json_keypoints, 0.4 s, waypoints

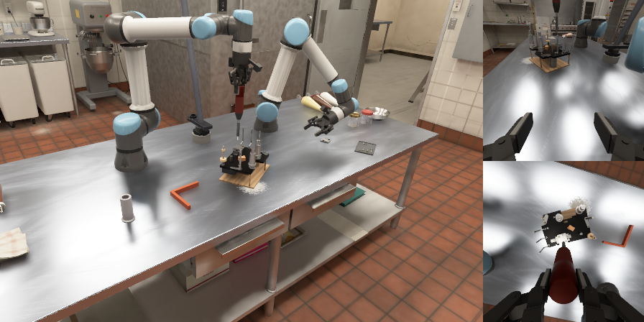R 362 -33 384, -1 0 -100, 26 -97 0, 37. L 406 419 105, -18 -90 -40, -98 18 3, 85. Camera 1461 -911 775, -68 56 -46, 62 79 4
{"right": {"points": [363.2, -32.5, 503.9, 354.4, -5.3, 384.0, 369.1, -60.0, 383.9]}, "left": {"points": [427.4, 527.2, 152.9, 354.3, 428.6, 106.9, 457.9, 409.6, 103.7]}}

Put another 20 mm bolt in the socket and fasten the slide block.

{"right": {"points": [360.9, -40.9, 481.6, 357.2, -31.9, 361.6, 362.5, -51.6, 361.7]}, "left": {"points": [385.8, 617.9, 136.7, 339.5, 507.4, 83.6, 444.6, 514.8, 81.1]}}
